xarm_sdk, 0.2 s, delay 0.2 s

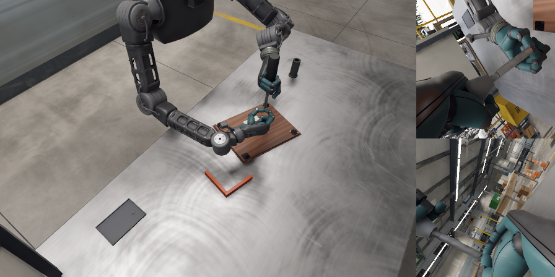R 538 -62 184, -30 92 24, 95 30 2, 0, tips 17 39 106, 19 51 108, 7 45 63, -10 44 56. L 598 -84 308, 96 -16 -22, 22 92 32, 0, tips 37 -65 101, 20 -35 72, 6 -34 71, -9 -30 67. Base. Camera 936 -801 962, -45 47 -76, 72 69 0
right.set_servo_cartesian([538.5, -62.5, 184.2, 5.0, -75.8, -77.2])
right.set_gripper_position(0)
right.move_thumb(17.5, 39.1, 105.9)
right.move_index(19.4, 51.1, 107.6)
right.move_middle(6.9, 44.6, 63.1)
right.move_ring(-10.0, 43.6, 55.5)
left.set_servo_cartesian([598.1, -84.0, 308.2, 124.4, 67.5, 113.0])
left.set_gripper_position(0)
left.move_thumb(37.3, -65.3, 101.5)
left.move_index(20.0, -34.7, 71.8)
left.move_middle(5.6, -34.3, 71.1)
left.move_ring(-9.0, -29.8, 67.5)
base.move(0.0, 0.0, 0.0)

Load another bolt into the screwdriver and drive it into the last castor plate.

right.set_servo_cartesian([538.5, -62.8, 183.7, 4.7, -75.9, -77.0])
right.set_gripper_position(1)
right.move_thumb(18.4, 43.8, 103.6)
right.move_index(19.7, 46.7, 105.1)
right.move_middle(6.9, 44.1, 63.1)
right.move_ring(-10.0, 43.7, 55.5)
left.set_servo_cartesian([598.2, -78.4, 307.5, 124.0, 67.6, 119.7])
left.move_thumb(34.5, -70.9, 98.2)
left.move_index(22.0, -43.7, 55.8)
left.move_middle(5.5, -44.3, 54.1)
left.move_ring(-10.0, -41.9, 47.5)
base.move(-0.1, 0.0, 0.0)
